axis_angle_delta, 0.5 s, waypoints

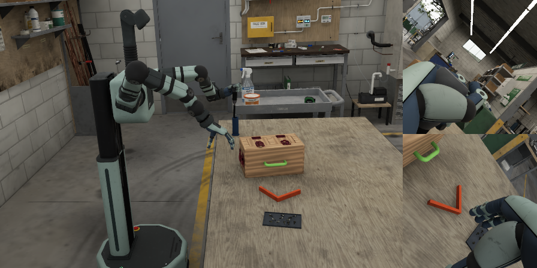R 483 -331 242, 0 0 -100, 100 0 0, 81, tips 13 -10 103, 18 89 104, 3 89 105, -11 90 102. L 594 419 317, 63 -74 25, -72 -67 -17, 0, tips 29 -50 87, 17 -32 68, 5 -32 65, -8 -27 61. Base. Camera 528 -1942 892, -7 94 -34, 100 6 -5

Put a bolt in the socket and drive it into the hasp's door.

right position: -0.1 -0.1 0.0; rotation: 0.99 0.11 0.03 0.2; thumb: 0.0 0.0 0.0
left position: 0.0 0.0 7.1; rotation: -0.10 0.95 0.29 2.0; thumb: -0.2 -1.4 -0.7; index: 0.1 -0.6 -2.5; middle: 0.0 -0.6 -2.4; ring: 0.1 -0.9 -2.2
base: 0.0 0.0 0.0
